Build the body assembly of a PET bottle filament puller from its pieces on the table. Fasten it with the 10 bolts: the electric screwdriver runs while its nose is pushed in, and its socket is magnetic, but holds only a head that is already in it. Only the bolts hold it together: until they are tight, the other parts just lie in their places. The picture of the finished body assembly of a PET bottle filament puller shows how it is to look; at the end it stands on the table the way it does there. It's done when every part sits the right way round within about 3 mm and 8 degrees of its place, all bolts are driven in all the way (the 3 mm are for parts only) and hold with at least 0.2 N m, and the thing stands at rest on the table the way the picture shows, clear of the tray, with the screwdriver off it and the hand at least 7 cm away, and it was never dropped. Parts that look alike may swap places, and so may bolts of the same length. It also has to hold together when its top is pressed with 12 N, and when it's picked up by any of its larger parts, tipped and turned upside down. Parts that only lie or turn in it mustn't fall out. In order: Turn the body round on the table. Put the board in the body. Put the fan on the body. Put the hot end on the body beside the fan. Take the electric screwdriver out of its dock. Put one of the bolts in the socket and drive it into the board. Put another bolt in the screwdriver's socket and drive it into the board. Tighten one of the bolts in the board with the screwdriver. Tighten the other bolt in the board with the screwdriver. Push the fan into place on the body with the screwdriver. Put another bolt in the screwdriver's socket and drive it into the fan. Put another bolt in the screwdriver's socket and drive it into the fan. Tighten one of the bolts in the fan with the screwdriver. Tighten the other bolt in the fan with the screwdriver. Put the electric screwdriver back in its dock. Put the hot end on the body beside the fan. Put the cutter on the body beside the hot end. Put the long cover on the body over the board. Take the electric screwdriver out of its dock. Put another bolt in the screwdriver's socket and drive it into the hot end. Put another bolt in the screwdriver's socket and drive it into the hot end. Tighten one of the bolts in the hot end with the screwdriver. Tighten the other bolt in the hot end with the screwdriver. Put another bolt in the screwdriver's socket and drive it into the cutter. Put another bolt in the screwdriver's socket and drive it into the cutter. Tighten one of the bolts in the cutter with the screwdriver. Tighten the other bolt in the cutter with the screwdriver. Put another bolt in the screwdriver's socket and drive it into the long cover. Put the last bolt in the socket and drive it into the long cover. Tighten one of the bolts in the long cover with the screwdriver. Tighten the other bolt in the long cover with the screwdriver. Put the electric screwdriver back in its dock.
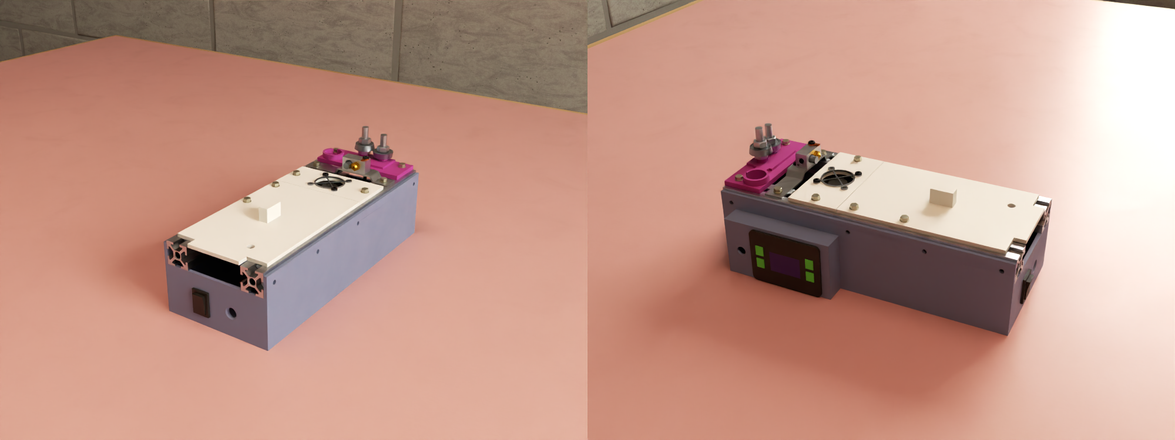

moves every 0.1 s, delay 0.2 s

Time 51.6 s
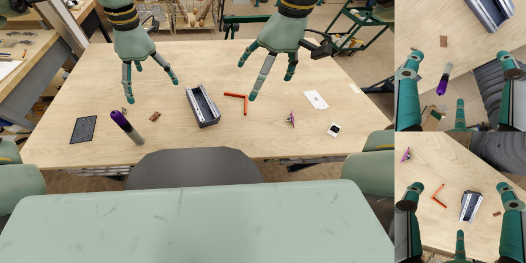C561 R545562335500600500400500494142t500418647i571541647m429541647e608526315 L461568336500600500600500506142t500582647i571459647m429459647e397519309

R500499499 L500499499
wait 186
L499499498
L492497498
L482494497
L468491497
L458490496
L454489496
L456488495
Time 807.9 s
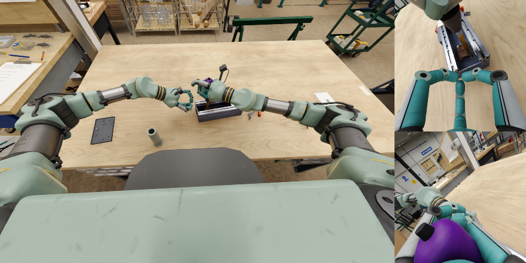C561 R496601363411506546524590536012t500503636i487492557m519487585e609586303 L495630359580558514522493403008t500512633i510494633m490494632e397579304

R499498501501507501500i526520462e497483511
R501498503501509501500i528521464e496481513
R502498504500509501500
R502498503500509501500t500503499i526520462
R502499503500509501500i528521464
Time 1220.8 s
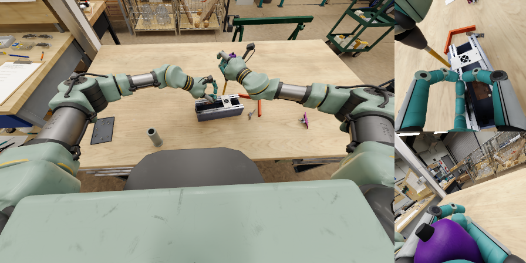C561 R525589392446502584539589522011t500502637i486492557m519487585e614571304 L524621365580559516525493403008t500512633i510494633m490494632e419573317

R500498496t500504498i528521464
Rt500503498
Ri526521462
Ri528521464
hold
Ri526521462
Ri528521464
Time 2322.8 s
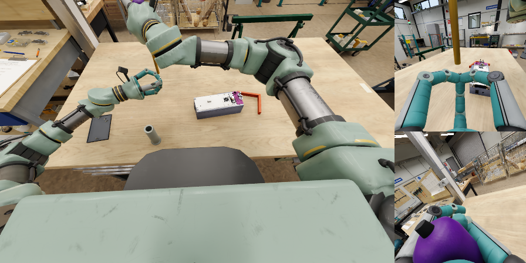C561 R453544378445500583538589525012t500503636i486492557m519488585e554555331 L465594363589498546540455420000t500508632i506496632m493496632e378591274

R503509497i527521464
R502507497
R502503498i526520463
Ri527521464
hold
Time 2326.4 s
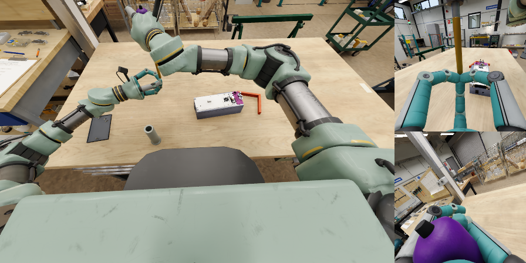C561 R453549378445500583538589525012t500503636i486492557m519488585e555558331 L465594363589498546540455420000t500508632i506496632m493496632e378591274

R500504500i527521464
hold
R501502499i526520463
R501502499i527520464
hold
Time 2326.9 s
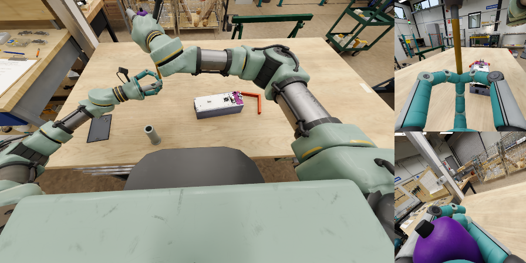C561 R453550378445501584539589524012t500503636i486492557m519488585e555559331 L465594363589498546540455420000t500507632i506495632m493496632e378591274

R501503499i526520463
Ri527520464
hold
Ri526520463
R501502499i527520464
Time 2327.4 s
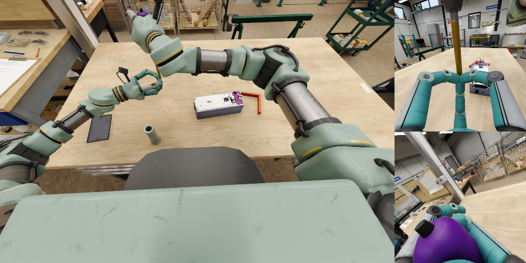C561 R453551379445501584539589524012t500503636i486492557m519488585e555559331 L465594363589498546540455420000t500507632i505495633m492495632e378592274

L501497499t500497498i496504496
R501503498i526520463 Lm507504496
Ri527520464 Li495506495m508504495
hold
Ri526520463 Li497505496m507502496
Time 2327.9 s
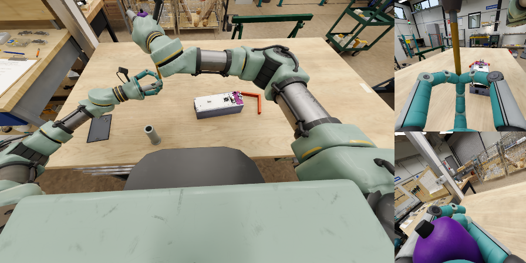C561 R453551379445501584539589525012t500503636i486492557m519488585e555559331 L465594363589498546540455420000t500506631i505494633m491496633e378591274

Ri527520464 Lm507502496
hold
Ri526520463
Ri527520464
Rt500503498
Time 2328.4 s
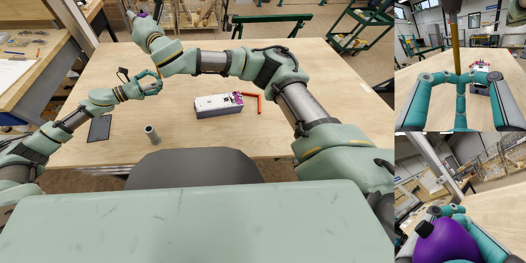C561 R453551379445501584539589525012t500503636i486492557m519488585e555559331 L465594363589498546540455420000t500506631i505493633m491496633e378592274

Ri526520463
Ri527520465 Li497506496
Ri527520464
Ri526520463
Ri527520465
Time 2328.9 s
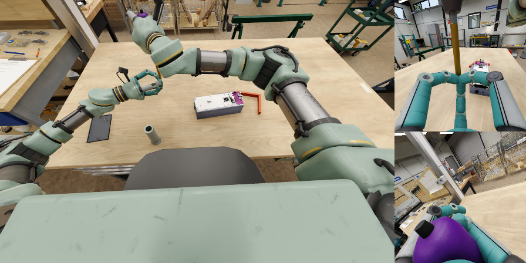C561 R453551379445501584539589525012t500503635i486492557m519488585e555559331 L465594363589498546540455420000t500506631i505493633m491496633e378592274

Ri527520464
Ri526520463
Ri527520465
Ri527520464
Ri526520463
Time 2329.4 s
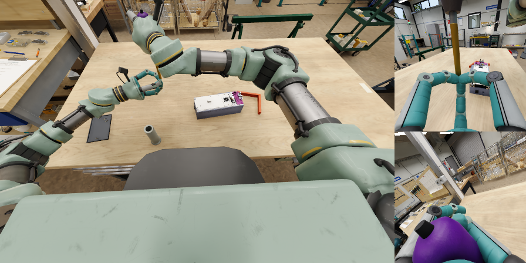C561 R453551379445501584539589525012t500503635i486492557m519488585e555559331 L465594363589498546540455420000t500506631i505493633m491496633e378592274

Ri527520465
Ri527520464
R502501498i526520463
R502499498i527520465
R502497497i527520464
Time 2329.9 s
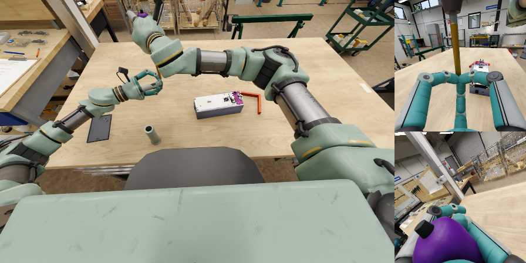C561 R453551379445501584539589525012t500503635i486492557m519488585e555559331 L465594363589498546540455420000t500506631i505493633m491496633e378592274

R502496496i526520463
R501497496i527520465
R501498497i527520464
Ri526520463
Ri527520465
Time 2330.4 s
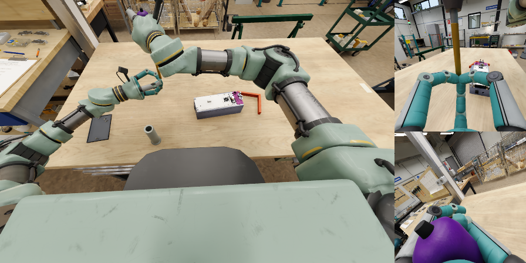C561 R453550378445500583538589525012t500503635i486492557m519488585e555559331 L465594363589498546540455420000t500506631i505494633m491496633e378591274

Ri527520464
Ri526520463
Ri527520465
Ri527520464
Rt500503499i526520463
Ri527520465
Ri527520464
Ri526520463
hold
Ri527520465
Ri527520464
Ri526520463
hold
Ri527520465
Rt500502499i527520464
Ri526520463
Lt500499500
Ri527520465 Li498505497m506501497
Ri527520464 Lt500500501i499504497m505501497
Ri526520463 Li499504498m504501498
Lt500501501i500504498
Ri527520465 Lm504500498
Ri527520464
Ri526520463 Li500503498
hold
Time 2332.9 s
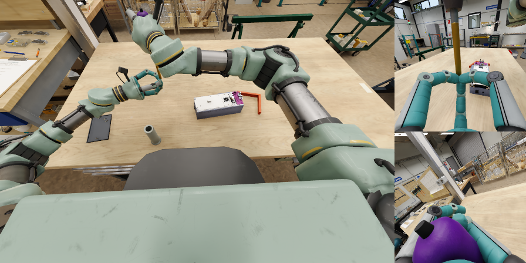C561 R453550378445500583538589526012t500503636i486492557m519488585e555559331 L465594363589498546540455420000t500506631i505494633m491497633e378591274

Ri527520465
Ri527520464 Lm503500499
Rt500502499i526520463
R501498498 Li500503499
R501496498i527520465
R501493499i527520464
R501490499i526520463
R502487499i527520465
R501485498i527520464
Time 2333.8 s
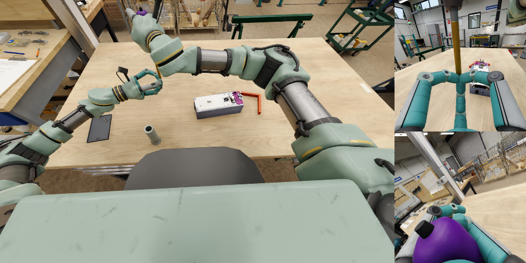C561 R453549378445500583538589525012t500503636i486492557m519488585e555559331 L465594363589498546540455420001t500507632i506495633m491496633e378591274

R501484498i526520463
R501488499i527520465
Ri527520464
R501499498i526520463
Ri527520465 L501498499
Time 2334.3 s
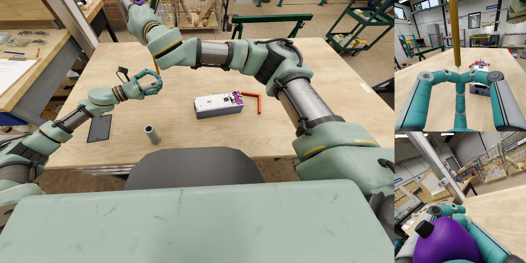C561 R453544378445500583538589525012t500503636i486492557m519488585e555555331 L465594363589498546540455420000t500507632i507496633m492496633e378591274

Ri527520464
Ri526520463
Ri527520465
Ri527520464
Ri526520463
Ri527520465
Ri527520464
Ri526520463
Ri527520465
R502498499i527520464
R503496499i526520463
R504495499i527520465
R503494498i527520464
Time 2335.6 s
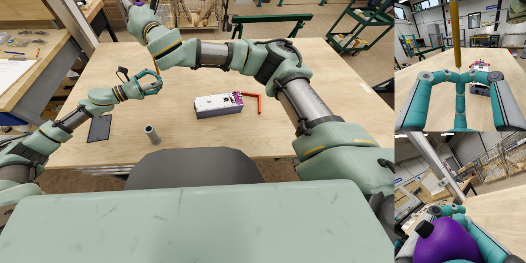C561 R453545378445500583538589525012t500503636i486492557m519488585e555556331 L465594363589498546540455420000t500507632i507496633m492496633e378591274

Ri526520463
Ri527520465
R501498499i527520464
Ri526520463
Ri527520465
Ri527520464
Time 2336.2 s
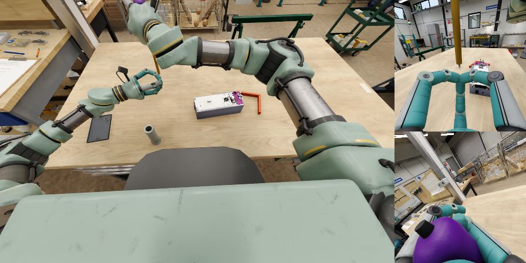C561 R453544378445500583538589525012t500503636i486492557m519488585e555555331 L465594363589498546540455420000t500507632i507496633m492496633e378591274

Ri526520463
Ri527520465
Rt500502499i527520464
Ri526520463
Ri527520465
Ri527520464
Ri526520463
Ri527520465
Ri527520464
Ri526520463
Ri527520465
Ri527520464
Ri526520463
Ri527520465
Ri527520464
Ri526520463
Ri527520465
Ri527520464
Ri526520463
Ri527520465
Ri527520464
Ri526520463
Ri527520465
Ri527520464
Ri526520463
Ri527520465
Ri527520464
Ri526520463
Ri527520465
Ri527520464
Ri526520463
Ri527520465
Ri527520464
Ri526520463
Ri527520465
Ri527520464
Ri526520463
Ri527520465
Ri527520464
Ri526520463
Ri527520465
Ri527520464
Ri526520463
Ri527520465
Ri527520464
Ri526520463
Ri527520465
Ri527520464
Ri526520463
Ri527520465
Ri527520464
Ri526520463
Ri527520465
Ri527520464
Ri526520463
Ri527520465
Ri527520464
Ri526520463
R504498498i527520465
R512497497i527520464
R524497497i526520463
R538496497i527520465
R550497497i527520464 L504499499500500501500
R557502497i526520463 L512502500501501504500t500501500i500501499m501500499
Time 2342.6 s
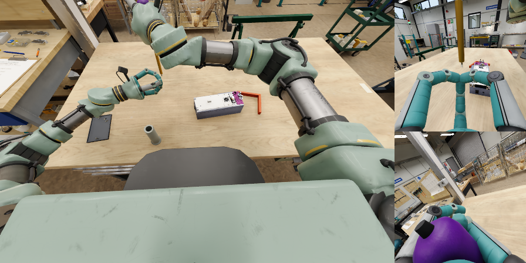C561 R457544378445500583538589525012t500503636i486492557m519488585e559555331 L465594363589498546540455420000t500507632i507496633m492496633e378591274

R559508496i527520465 L522506501502502507500t500503500i502499499m499499499e509499515
R558517496t500503498i527520464 L534509503502503512500t500504501i503499500m498498500
R556523496499499499500i526520463 L543512504502504515500t500504501i503498500m498498500
R555525497i527520465 L551514505503505518500
R556525497i527520464 L555516506503506519500t500501500
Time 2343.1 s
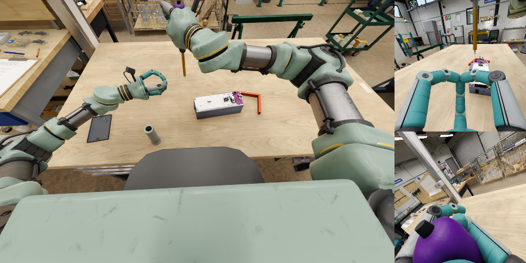C561 R481546377445500584538589525012t500503636i486492557m519488585e583557327 L472596364590504544542460419003t500510632i508495632m491495633e380590279

R556525496i526520463 L557516505503508520500
R557526495 L556517505503509520500
R557525496i527520465 L556517505503509520500
R557525496499500499500i527520464 L556517505503510519500
R556524496i526520463 L556515505503511518500
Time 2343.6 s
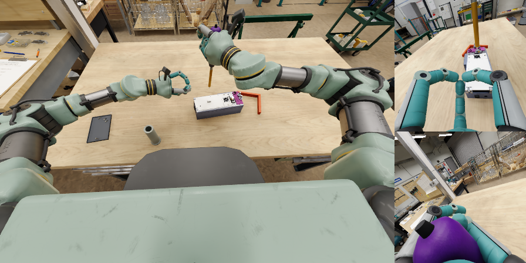C561 R504557375444500583538589525012t500503635i486492557m519488585e606563313 L494603366589528535542476412008t500512633i510494633m490494633e389574299

R553524495 L554515504502511517500
R545522496 L549513504502511515500
R535520497i527520465 L542512503501509513500
R520519498i527520464 L531509501501507509500
R508517498i526520463 L521505500501505506500
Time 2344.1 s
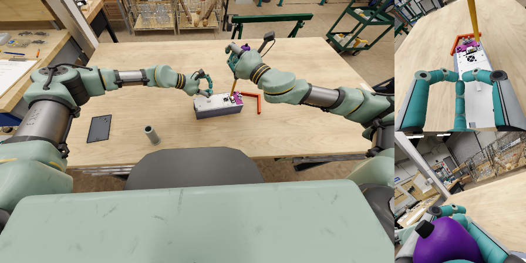C561 R529569374444501583538589525012t500503635i486492557m519488585e625566294 L518612368583551522531490405008t500512633i510494633m490494633e413561317

R501510499 L510502499500503503500
hold
hold
Ri527520465
R499498498i527520464 L500498498
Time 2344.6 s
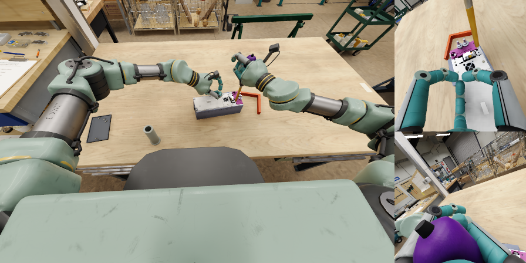C561 R534576374444501583538589525012t500503635i486492557m519488585e627570289 L527615369579559516524493403008t500512633i510494633m490494633e424560321

Ri526520463
hold
hold
hold
Ri527520465
Ri527520464
Ri526520463
hold
hold
hold
Ri527521465
Ri527520464
Ri526520463
hold
hold
hold
Ri527520465
Ri527520464
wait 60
R499499499
R498501499
R498503499
R498504499i527521464
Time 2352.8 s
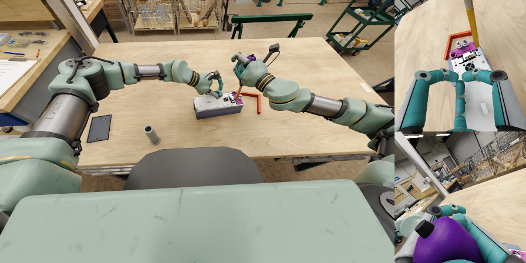C561 R534576373444501583538589525012t500503635i486492557m519488585e627570289 L528615369579559516524493403008t500512633i510494633m490494633e425560321

R498503499
hold
R499500498
hold
R499499499
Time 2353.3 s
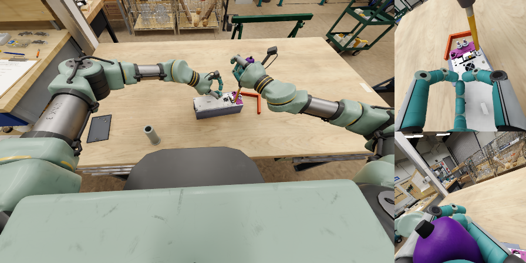C561 R534578374444501583538589525012t500503635i486492557m519488585e627571289 L528615369579559516524493403008t500512633i510494633m490494633e425560321

hold
hold
hold
R499498498
hold
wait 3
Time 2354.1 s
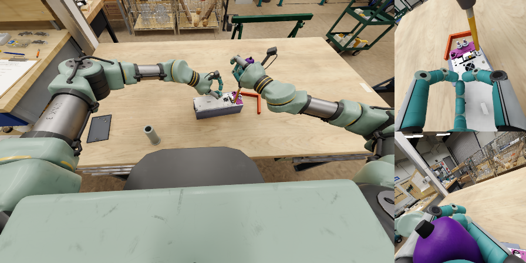C561 R534579373444501583538589525012t500503635i486492557m519488585e627572289 L528615369579559516524493403008t500512633i510494633m490494633e425560321

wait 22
Ri527520464
hold
R498498499
R498499499
hold
R499500498
hold
R499500498
hold
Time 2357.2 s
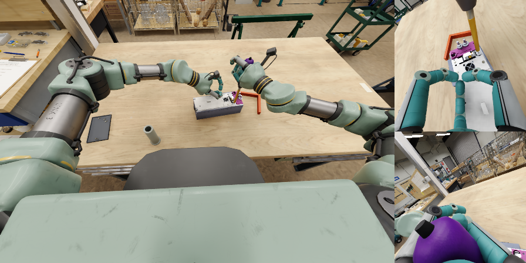C561 R533579373444501583538589525012t500503635i486492557m519488585e627572289 L528615369579559516524493403008t500512633i510494633m490494633e425560321

R499500499
hold
Rt500503499
hold
hold
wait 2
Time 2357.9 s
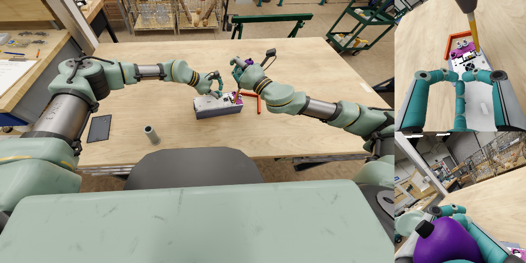C561 R533580373444501583538589525012t500503636i486492557m519488585e627572289 L528615369579559516524493403008t500512633i510494633m490494633e425560321

hold
hold
Rt500502499
hold
hold
hold
hold
hold
hold
Rt500501499
hold
hold
hold
Rt500502499
hold
hold
hold
Rt500503499
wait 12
R500499499
R501500499t500502499
hold
R501500499
R500500499
R499500499
hold
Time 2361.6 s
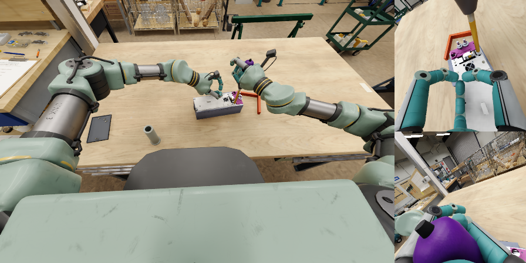C561 R534580374444501583538589525012t500503636i486492557m519488585e627573289 L528615369579559516524493403008t500512633i510494633m490494633e425560321

R499499498i527521464
R499500498
hold
hold
hold
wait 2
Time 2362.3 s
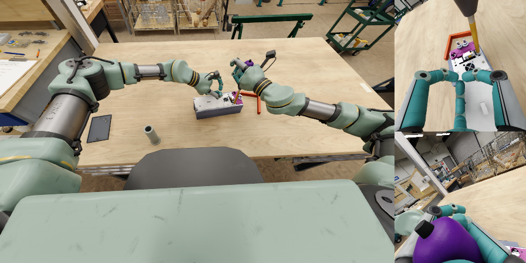C561 R534581374444501583539589525012t500503636i486492557m519488585e627573289 L528615369579559516524493403008t500512633i510494633m490494633e425560322

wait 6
Rt500501499
hold
Ri527520464
Rt500502499
hold
Rt500503499
hold
hold
hold
hold
hold
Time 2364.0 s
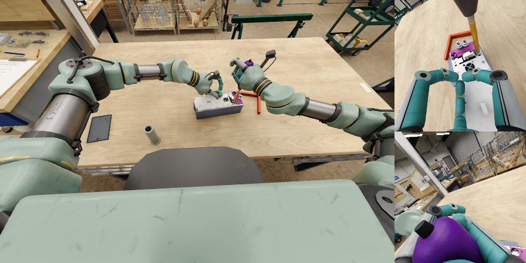C561 R534581374444501583539589525011t500503636i486492557m519488585e627573289 L528615369579559516524493403008t500512633i510494633m490494633e425560322

hold
hold
hold
Rt500503498
hold
hold
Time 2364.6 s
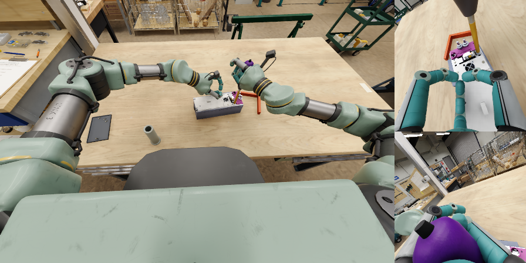C561 R534581374444501583539589525011t500503636i486492557m519488585e627573289 L528615369579559516524493403008t500512633i510494633m490494633e425560322

hold
hold
hold
hold
hold
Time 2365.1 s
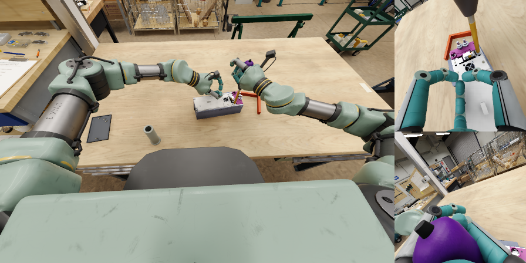C561 R534581374444501583539589525012t500503636i486492557m519488585e627573289 L528615369579559516524493403008t500512633i510494633m490494633e425560322

hold
hold
hold
R499500499
R498501500
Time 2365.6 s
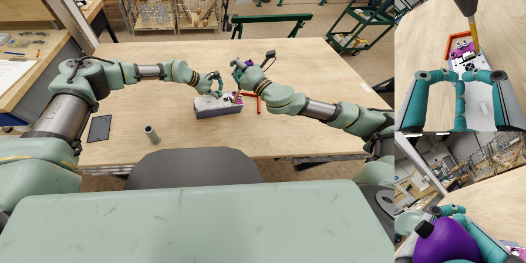C561 R534581374444501583539589525012t500503636i486492557m519488585e627573289 L528615369579559516524493403008t500512633i510494633m490494633e425560322

hold
R498502500
hold
R499503500
hold
hold
